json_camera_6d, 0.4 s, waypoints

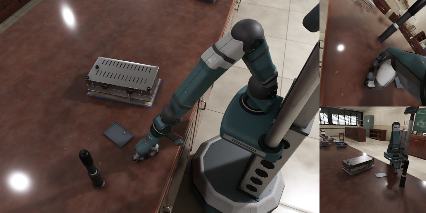R -53 206 1054, 1 63 78, -91 33 -26, 15, tips 17 26 106, 17 67 107, 6 43 72. Base. Camera 944, -1 -63 -78
{"arm": {"position": [-0.053, 0.206, 1.054], "rotation": [0.419, 0.702, -0.575, -0.908, 0.330, -0.258], "gripper": 0.015, "thumb": [0.017, 0.026, 0.106], "index": [0.017, 0.067, 0.107], "middle": [0.006, 0.043, 0.072]}, "base": [0.000, 0.000, 0.000]}

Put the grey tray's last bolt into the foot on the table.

{"arm": {"position": [-0.054, 0.203, 1.051], "rotation": [0.414, 0.702, -0.579, -0.910, 0.324, -0.259], "gripper": 0.015, "thumb": [0.018, 0.026, 0.106], "index": [0.017, 0.068, 0.107], "middle": [0.006, 0.043, 0.074]}, "base": [0.000, 0.000, 0.000]}
